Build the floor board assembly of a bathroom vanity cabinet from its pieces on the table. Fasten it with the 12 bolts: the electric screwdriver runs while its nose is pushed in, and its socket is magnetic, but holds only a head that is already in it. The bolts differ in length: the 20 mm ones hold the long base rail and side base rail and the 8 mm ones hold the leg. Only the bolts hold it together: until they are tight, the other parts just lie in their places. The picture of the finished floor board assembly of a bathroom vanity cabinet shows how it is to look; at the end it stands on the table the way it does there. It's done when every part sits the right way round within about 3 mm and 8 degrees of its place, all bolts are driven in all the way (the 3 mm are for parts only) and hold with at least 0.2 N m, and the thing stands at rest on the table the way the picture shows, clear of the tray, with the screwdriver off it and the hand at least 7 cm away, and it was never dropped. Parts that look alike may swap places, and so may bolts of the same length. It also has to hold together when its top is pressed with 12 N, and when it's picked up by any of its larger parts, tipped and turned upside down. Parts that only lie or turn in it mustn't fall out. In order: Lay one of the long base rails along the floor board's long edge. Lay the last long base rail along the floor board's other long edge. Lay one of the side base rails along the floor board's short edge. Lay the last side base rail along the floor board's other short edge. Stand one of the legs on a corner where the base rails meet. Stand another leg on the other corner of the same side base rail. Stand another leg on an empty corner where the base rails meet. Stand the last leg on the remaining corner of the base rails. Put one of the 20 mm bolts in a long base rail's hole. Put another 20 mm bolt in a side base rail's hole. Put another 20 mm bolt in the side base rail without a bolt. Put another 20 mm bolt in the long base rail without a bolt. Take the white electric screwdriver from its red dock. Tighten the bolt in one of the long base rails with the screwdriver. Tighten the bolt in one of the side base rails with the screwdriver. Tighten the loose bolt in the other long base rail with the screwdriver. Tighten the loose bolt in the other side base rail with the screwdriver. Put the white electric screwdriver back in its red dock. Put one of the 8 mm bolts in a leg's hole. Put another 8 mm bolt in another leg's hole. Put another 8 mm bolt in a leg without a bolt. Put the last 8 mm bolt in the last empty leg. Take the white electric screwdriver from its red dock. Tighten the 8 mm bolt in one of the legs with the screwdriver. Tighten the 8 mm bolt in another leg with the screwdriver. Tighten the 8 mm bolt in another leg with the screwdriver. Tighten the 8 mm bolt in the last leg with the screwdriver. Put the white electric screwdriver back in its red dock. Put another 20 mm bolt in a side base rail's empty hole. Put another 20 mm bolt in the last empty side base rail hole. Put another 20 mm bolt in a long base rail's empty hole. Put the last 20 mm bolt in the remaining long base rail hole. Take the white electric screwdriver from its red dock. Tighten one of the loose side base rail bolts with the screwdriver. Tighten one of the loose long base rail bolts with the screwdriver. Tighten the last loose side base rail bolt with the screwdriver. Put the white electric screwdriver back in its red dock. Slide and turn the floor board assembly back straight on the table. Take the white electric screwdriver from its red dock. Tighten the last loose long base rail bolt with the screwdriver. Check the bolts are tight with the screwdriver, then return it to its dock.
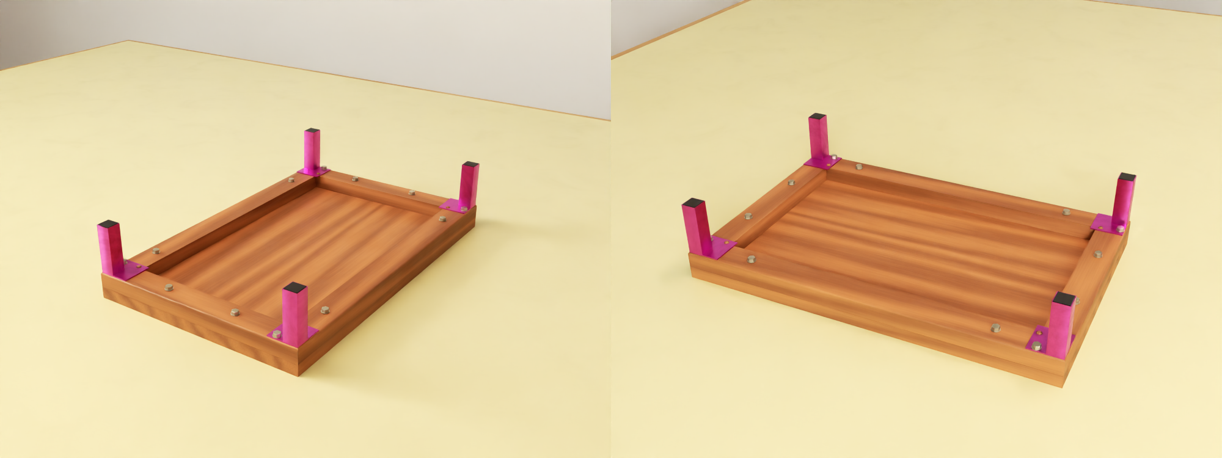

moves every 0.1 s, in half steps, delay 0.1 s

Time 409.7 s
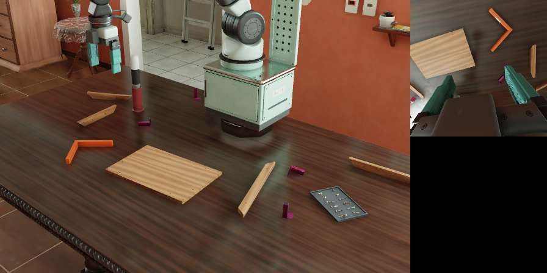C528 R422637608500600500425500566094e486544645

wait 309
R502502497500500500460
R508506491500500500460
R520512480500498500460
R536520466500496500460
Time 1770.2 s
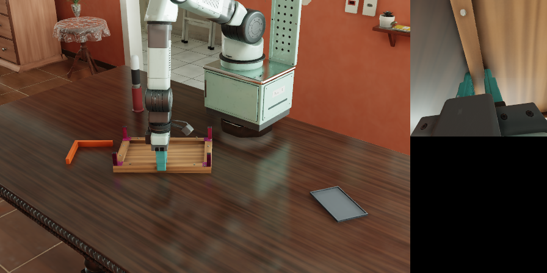C528 R464711584500600500504500600023e473577614

R490500467500520500500
R487502465500522500500
R487500465500522500500
R486500467499522502500
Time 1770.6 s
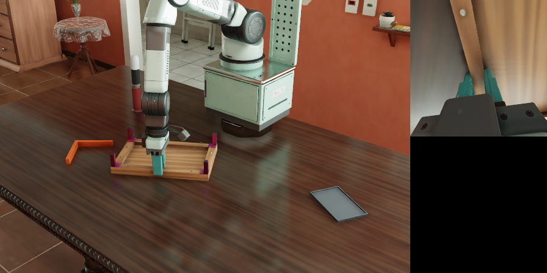C528 R462711577500600500518500598023e473579612

R486500467499522502500
R486500467499524502500
R486500467500524500500
R486502470500524500500
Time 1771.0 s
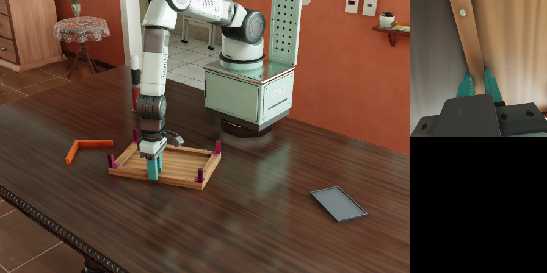C528 R460711571500600500534500594023e473582610

R486502470499522502500
R486500467499522502500
R486500470499520502500
R490500475500516500500
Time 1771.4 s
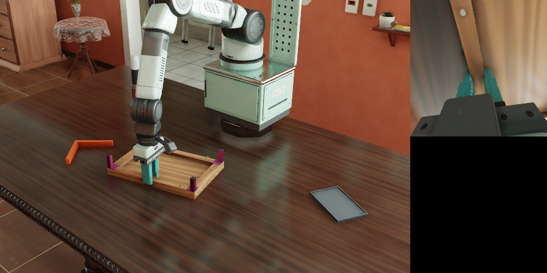C528 R457711564500600500548500588023e474585607

R493500481500512500500e497510498
R497500486499508502500
hold
R499500497
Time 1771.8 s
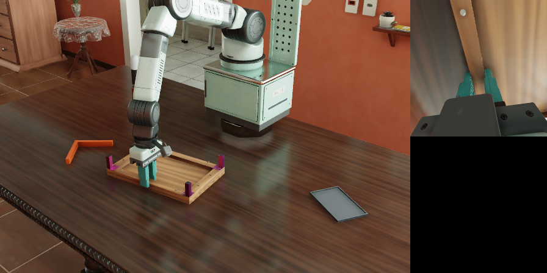C528 R456711561500600500554500584023e474587606

hold
hold
hold
R499500497500502500515
R499500497500502500513
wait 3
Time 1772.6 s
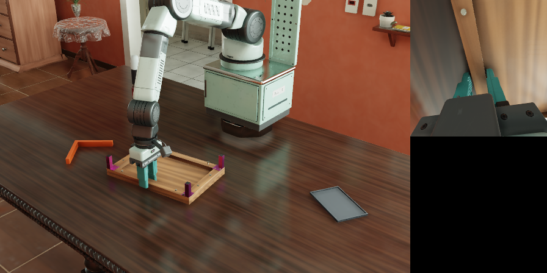C528 R456711561499600500554500584036e474587606

hold
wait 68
R500498500
R500494500
R502484501
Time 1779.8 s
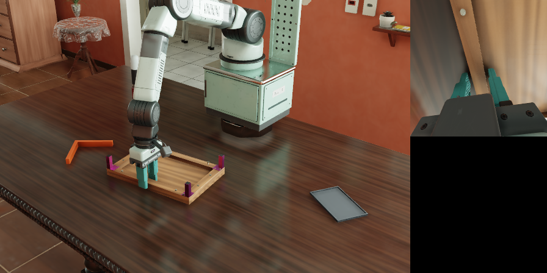C528 R456711561499600500554500584036e474587606

R501470503
R498458503498500499514
R488454511
R475454524500502500500
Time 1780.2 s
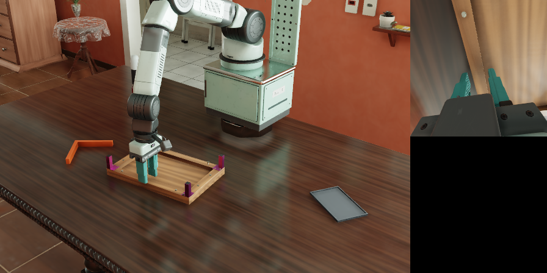C528 R456706561500600500555500584036e475583608

R460458543500504500500
R448462557500504500500
R441466569500504500500
R442470574500506500500
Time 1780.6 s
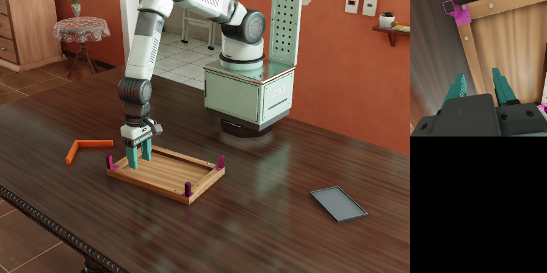C528 R448697569500600499556501583050e472575616

R445470577500506500500e473474563
R448466580503506499500
R452464581503504499500
R453466584500504500500
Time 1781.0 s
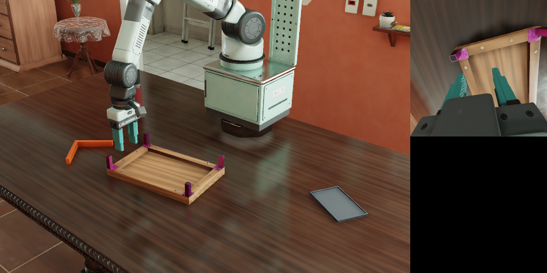C528 R437690585500600500560501580050e467569629

R455470588500506500500
R459472588500506500500
R464470589500506500500
R464466591500506500500e498474568
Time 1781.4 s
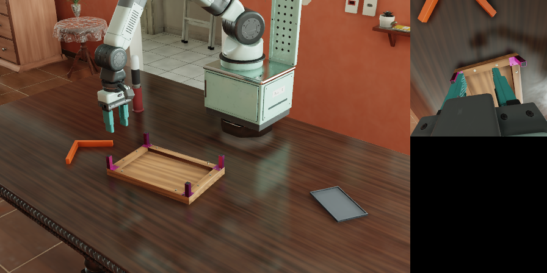C528 R428683603500600500562501578050e465563641

R469464595501506498500
R472464594500506500500
R478466593500506500500
R482466598
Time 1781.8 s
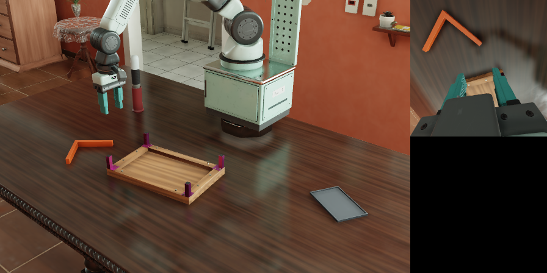C528 R421676622500600499566501575050e465557655

R488464595502506501500
R492464593502506501500e522474557
R495466592501506498500
R499468597501506498500
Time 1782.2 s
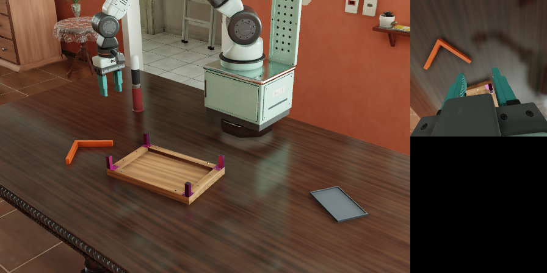C528 R418669642499600500569501573050e470552667

R505468599500506500500
R509466599500506500500
R513464597500506500500
R517464595500506500500
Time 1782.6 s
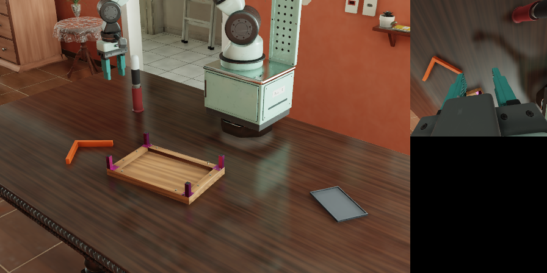C528 R419662663500600500572501570050e476547678

R521466592500506500500
R525466590501506498500
R529464591501506498500e543480533
R530464589500506500500
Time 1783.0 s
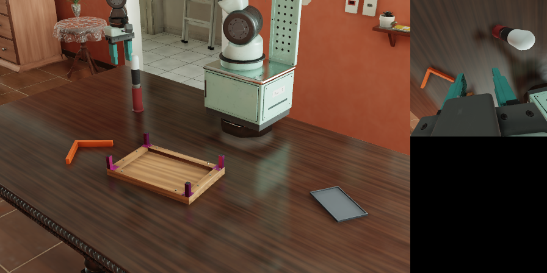C528 R423654682500600500575501567050e485542685

R530474579500506500500
R525488564
R519502544501504498500
R515510529
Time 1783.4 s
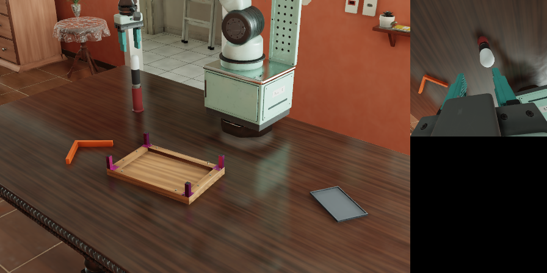C528 R430649698500600499577501564050e492539691

R507514514
R501514506
hold
R498504499
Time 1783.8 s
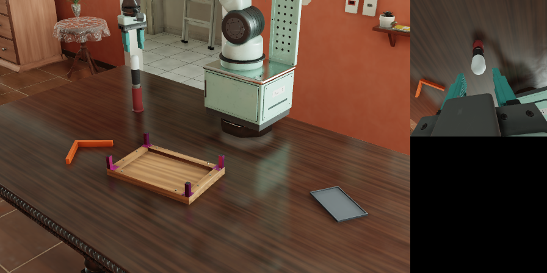C528 R431651702500600500578500563050e492540692

hold
hold
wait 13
R500502500
R500508500
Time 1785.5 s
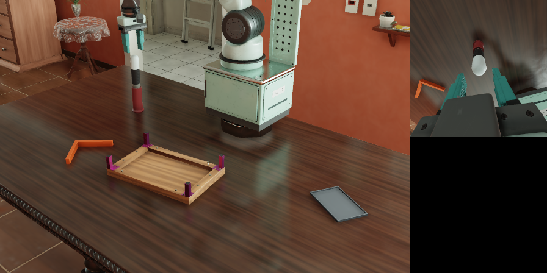C528 R431652702500600500578500563050e491540692

R502518501
R501532503
R499544502
R499552502
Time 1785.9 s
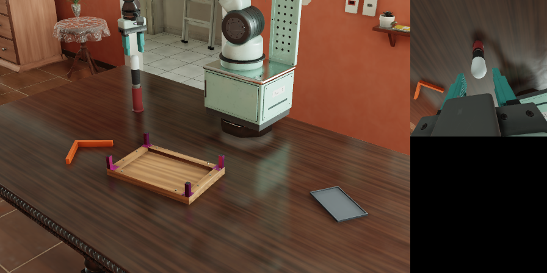C528 R431656703500600500578500563050e489541693

R499554502
R501550503e475522517
R502540501
R502530501
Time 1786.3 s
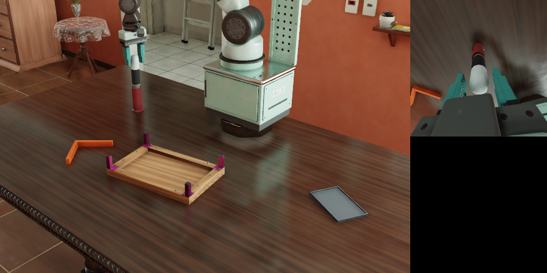C528 R431666703500600500578500563050e483546696

R500522500
R500512500
R501508498
hold
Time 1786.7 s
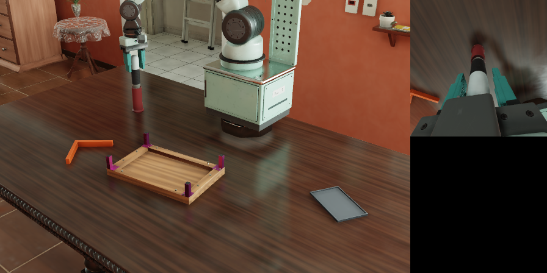C528 R431671703500600500578500563050e480548697

hold
R500500500500500500460
R500500500500500500460
R500500500500500500460
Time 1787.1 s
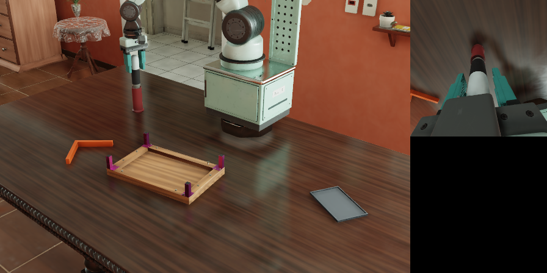C528 R431672703500600500578500563049e480548697

R500500500500500500466
R502500501500500500500
hold
hold
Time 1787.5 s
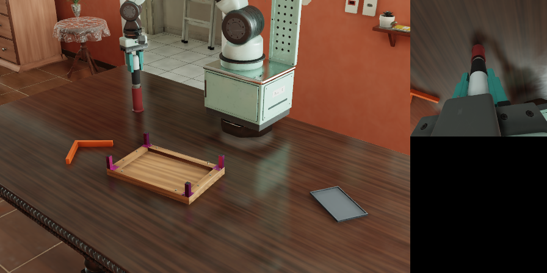C528 R431672703500600500578501563033e480548697

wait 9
R500496500
R500492500
R500482500
R499470502
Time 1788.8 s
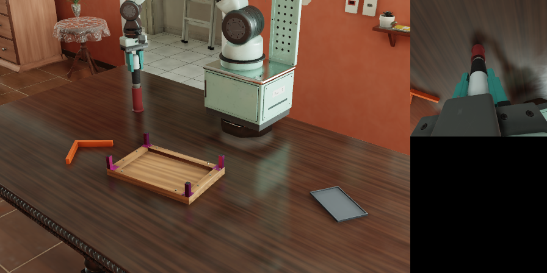C528 R431671703500600500578500563033e480548697

R497450501
R497432501
R498418499
R500412500
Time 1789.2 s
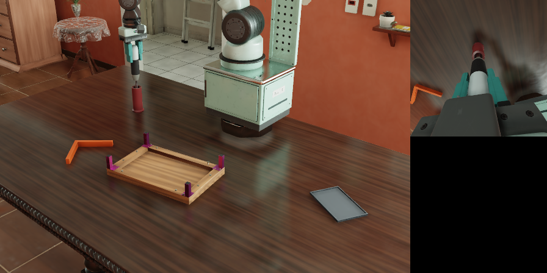C528 R431660703500600500578500563033e486544695

R499412494
R499420487
R495438468500496500500
R492456447500494500500e518488480
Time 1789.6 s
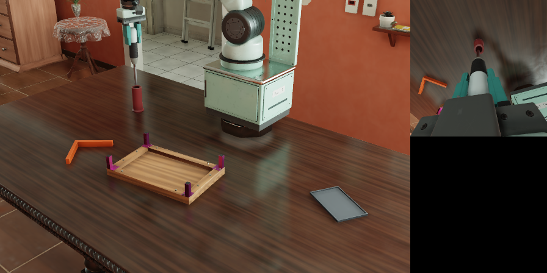C528 R431643701500600500578500563033e495538690

R488482423500492500500
R489498404500492500500
R493508390500490500500
R496510390500490500500
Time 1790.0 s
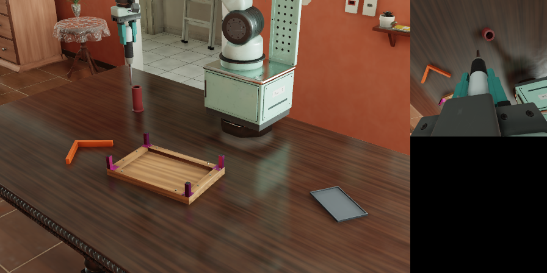C528 R429640684500600500574500567033e496536685

R502510394500490500500
R510510397500490500500
R519512398499490502500
R527514396499490502500
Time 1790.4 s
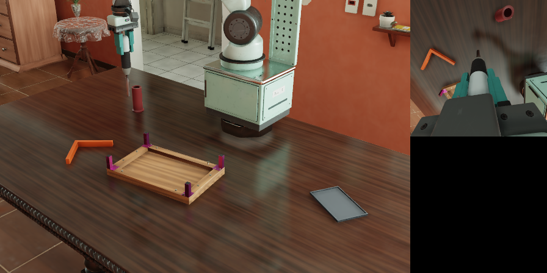C528 R430642662500600500569500573033e494536678

R534514400500490500500e494502472
R537514400500490500500
R542512403500488500500
R547510406500488500500
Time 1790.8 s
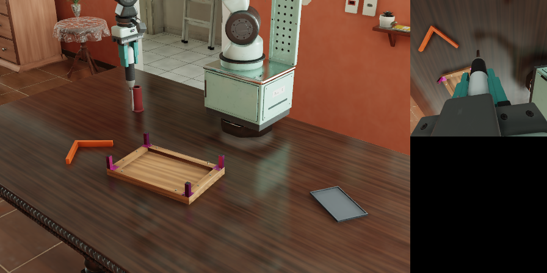C528 R436646641499600500563500577033e493536671

R554510411500490500500
R558510411500490500500
R561510413498490499500
R562512416498488499500
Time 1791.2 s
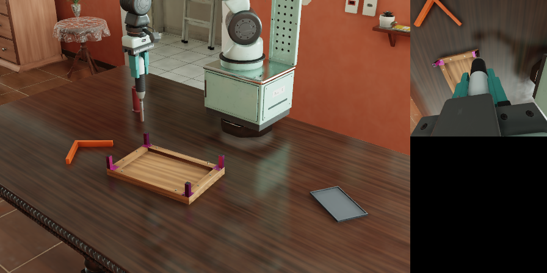C528 R448648622499600501557500582033e494536663

R567512419500488500500e500504467
R575514422500488500500
R579516430500490500500
R582516437500490500500
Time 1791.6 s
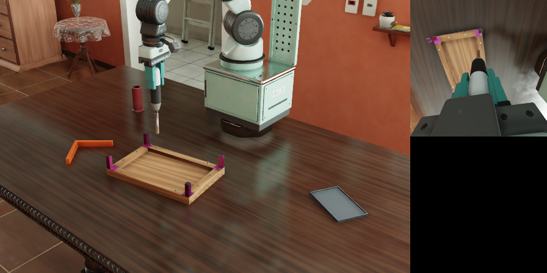C528 R462652605499600500550500587033e494537656

R588514438500490500500
R592514443500488500500
R590514449498488499500
R593512456498488499500e515504467
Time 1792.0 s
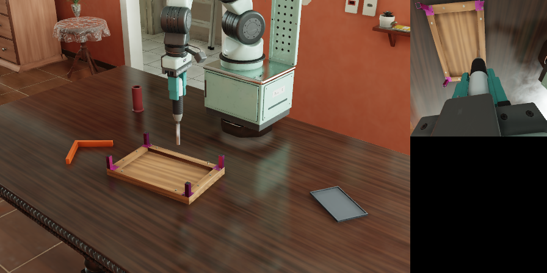C528 R481655593499600500543500590033e497537647

R584514466500490500500
R571518475500492500500
R551522483
R529522493500498500500
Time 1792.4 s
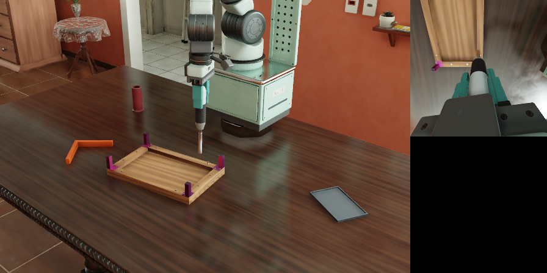C528 R497659586499600500537500593033e500539640

R515520495500498500500
R506514499
R500508500
hold
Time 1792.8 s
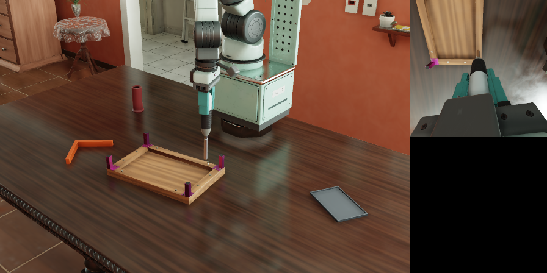C528 R500663585499600500536500593033e500540636

R500498500
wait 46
R503500499
R507500497
R509502497
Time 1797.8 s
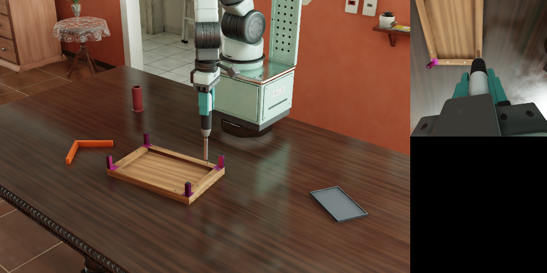C528 R500663585499600500536500593033e500540635

R509502497
hold
R503500499
hold
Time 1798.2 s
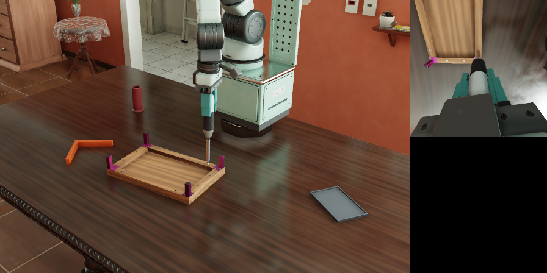C528 R502664585499600500536500593033e501541634

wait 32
R500502500
R500504500
R500506500
R500506500
R500506500
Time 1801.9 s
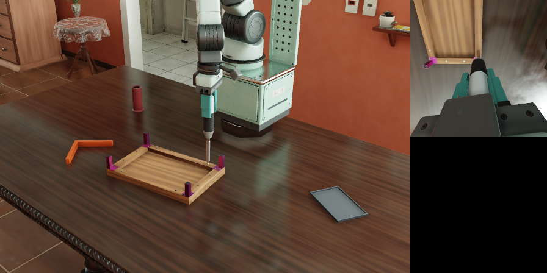C528 R502665585499600500536500593033e501541633

R500506500
R500506500
hold
hold
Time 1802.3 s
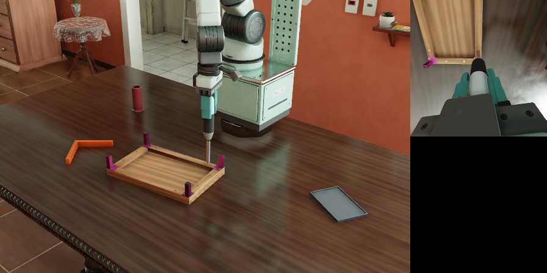C528 R502666584499600500536500593033e500542633

R499504502
R499506502
hold
hold
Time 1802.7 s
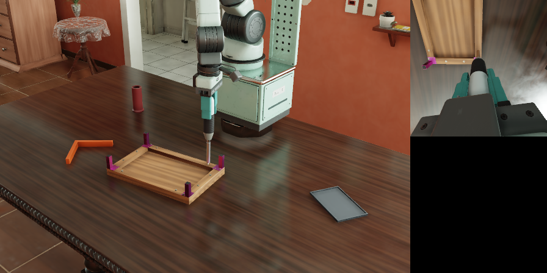C528 R502666584499600500536500593033e500542633

R500506500
hold
hold
hold
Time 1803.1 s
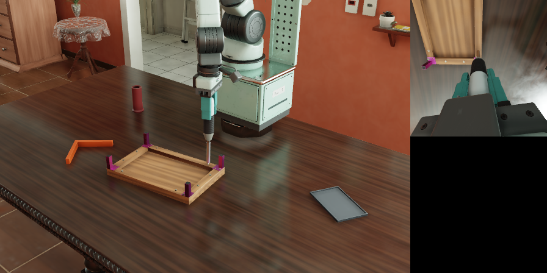C528 R502666584499600500536500593033e500542632

hold
R499506502
hold
hold
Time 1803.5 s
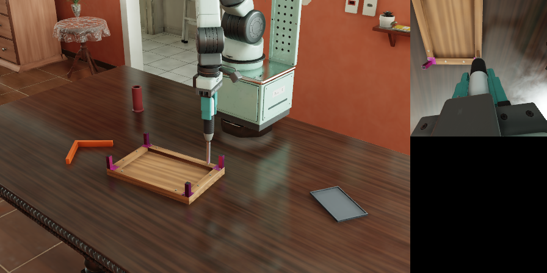C528 R502667584499600500536500593033e500542632

R500506500
hold
hold
R499506502
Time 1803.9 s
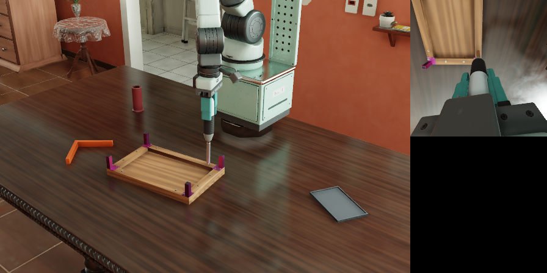C528 R502667584499600500536500593033e500542632

hold
hold
hold
R500506500
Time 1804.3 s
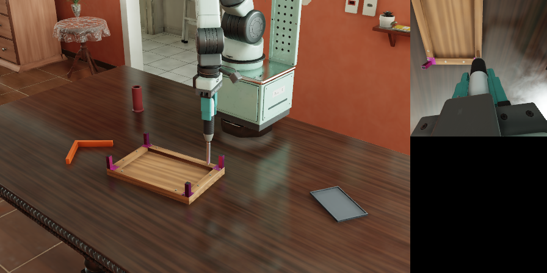C528 R502667584499600500536500593033e500542632

hold
hold
R499506502
hold
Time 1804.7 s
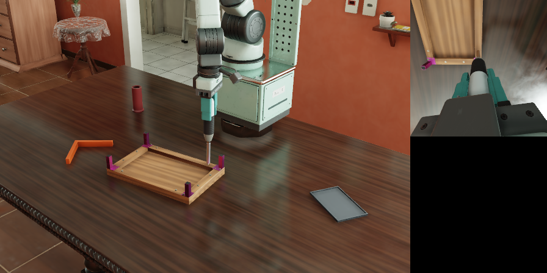C528 R502667584499600500536500593033e500542632

hold
R500506500
hold
hold
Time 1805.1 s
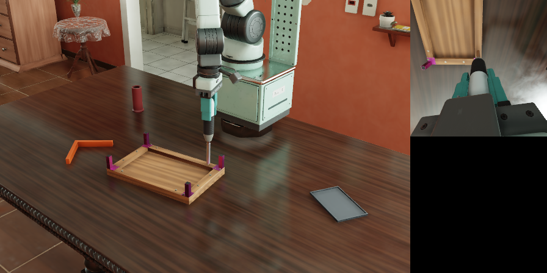C528 R502667584499600500536500593033e500542632

R499506502
hold
hold
R500506500
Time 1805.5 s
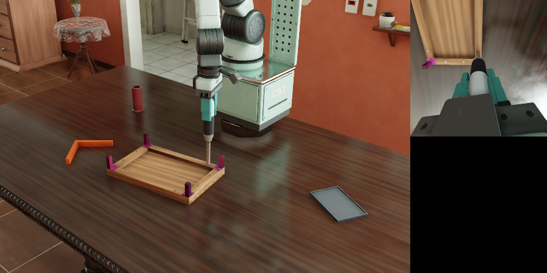C528 R502667584499600500536500593033e500542632

hold
hold
R499506502
hold
